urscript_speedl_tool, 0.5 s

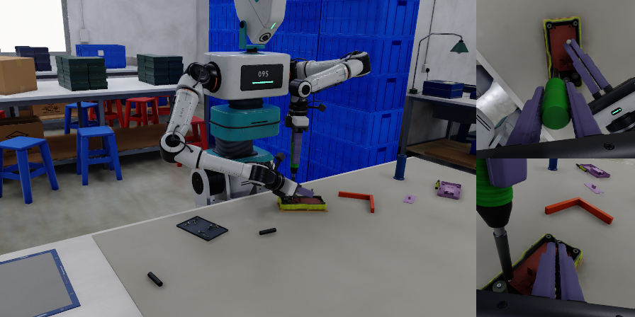R 276 579 1402, 76 44 48, 53 1 -85, 3. L 220 458 1439, -1 100 -1, 11 0 -99, 32. Base. Camera 1401, 1 31 95, 100 -3 0

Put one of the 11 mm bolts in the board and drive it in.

speedl(in_tool([-0.015, 0.004, 0.057, 0.04, 0.12, -0.03]), a=5) # right
rq_move(249) # right
speedl(in_tool([0.000, 0.000, 0.000, 0.00, 0.00, 0.00]), a=5) # left
rq_move(255) # left
set_base([0.000, 0.000, 0.000])
